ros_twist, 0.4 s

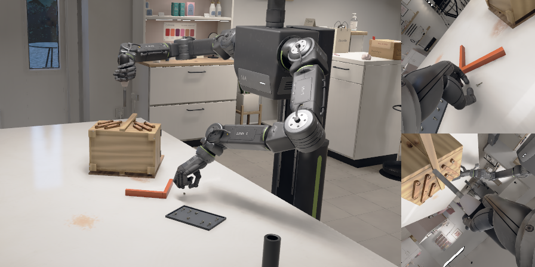R 527 -283 324, 86 48 -17, -51 83 -22, 0, tips 14 41 101, 18 46 104, 4 30 98, -11 39 103, -23 40 91. L 435 114 22, 0 0 -100, -97 25 0, 3, tips 15 -28 91, 15 -51 92, 5 -37 63, -9 -34 56, -18 -33 50. Base. Camera 1152 1484 622, -47 -84 -26, -88 48 4

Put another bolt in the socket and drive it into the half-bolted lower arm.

right_twist: {linear: {x: 0.000, y: 0.000, z: 0.000}, angular: {x: 0.00, y: 0.00, z: 0.00}}
right_gripper: {position: 0.000}
right_thumb: {thumb_x: 0.000, thumb_y: 0.000, thumb_z: 0.000}
right_index: {index_x: 0.000, index_y: 0.000, index_z: 0.000}
right_middle: {middle_x: 0.000, middle_y: 0.000, middle_z: 0.000}
right_ring: {ring_x: 0.000, ring_y: 0.000, ring_z: 0.000}
right_little: {little_x: 0.000, little_y: 0.000, little_z: 0.000}
left_twist: {linear: {x: 0.001, y: -0.013, z: -0.011}, angular: {x: 0.00, y: 0.00, z: -0.04}}
left_gripper: {position: 0.003}
left_thumb: {thumb_x: 0.000, thumb_y: 0.000, thumb_z: 0.000}
left_index: {index_x: 0.000, index_y: 0.000, index_z: 0.000}
left_middle: {middle_x: 0.000, middle_y: 0.000, middle_z: 0.000}
left_ring: {ring_x: 0.000, ring_y: 0.000, ring_z: 0.000}
left_little: {little_x: 0.000, little_y: 0.000, little_z: 0.000}
cmd_vel: {linear: {x: 0.000, y: 0.000}, angular: {z: 0.000}}
